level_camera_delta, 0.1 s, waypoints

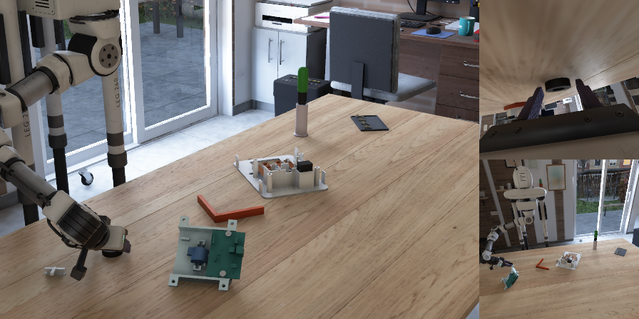R -288 762 1367, 10 65 76, -99 0 13, 63. Base. Camera 779, 0 37 93, 100 0 0

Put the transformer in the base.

R500501500500500501460 B500500500
